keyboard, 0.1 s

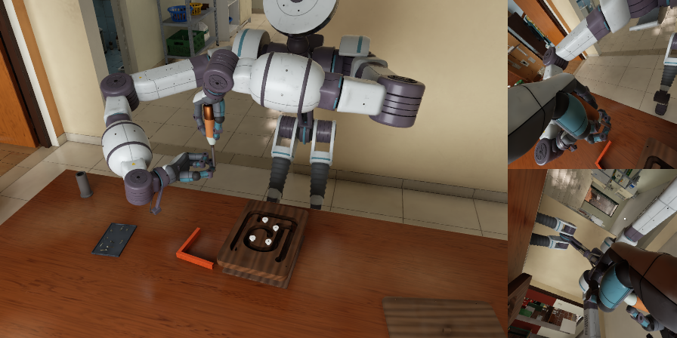R -135 730 1095, 100 4 7, -7 -10 99, 0, tips 26 51 133, 28 67 135, 9 55 83. L -137 603 1096, 2 100 -4, 62 -4 -78, 25, tips 21 -37 153, 33 -81 154, 9 -83 154. Base. Camera 971, -1 56 83, 100 2 0

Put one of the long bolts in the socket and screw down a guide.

L> x15
